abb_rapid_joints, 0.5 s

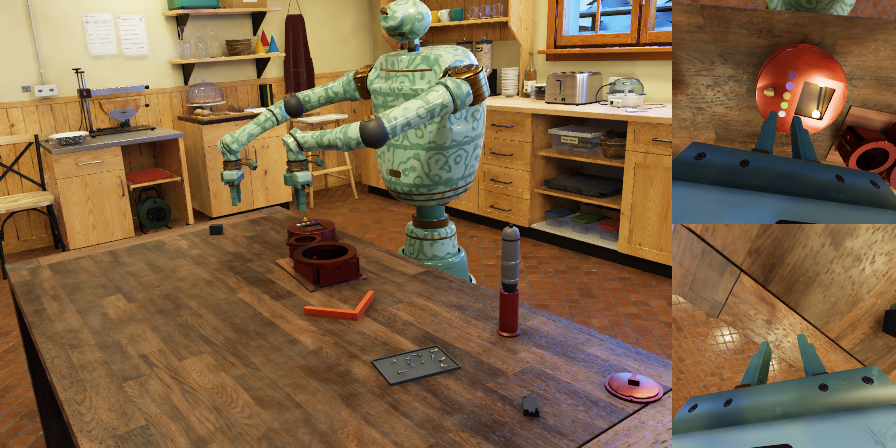R joints 73 58 -90 61 111 -79 65, 500 -505 68, 0 0 -100, 64 77 0, 38. L joints 76 -11 -90 61 101 -100 95, 448 -113 111, -1 0 -100, 17 99 0, 20. Torso joints 349. Base. Camera 1370 1540 615, -51 -81 -29, -83 55 -6
T_ROB_R: MoveAbsJ [72.7,57.9,-89.7,60.8,110.8,-78.6,65.3], vmax, fine, tool0;
T_ROB_R: g_MoveTo 37.5;
T_ROB_L: MoveAbsJ [75.6,-11.3,-90.4,60.7,101.3,-100.5,94.7], vmax, fine, tool0;
T_ROB_L: g_MoveTo 19.9;
Set_torso [348.7];
Set_base [0.0,0.0,0.0];

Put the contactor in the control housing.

T_ROB_R: MoveAbsJ [72.7,57.6,-89.7,60.4,110.9,-78.7,65.2], vmax, fine, tool0;
T_ROB_L: MoveAbsJ [75.6,-11.4,-90.3,60.4,101.3,-100.4,94.4], vmax, fine, tool0;
Set_base [50.8,48.4,0.0];
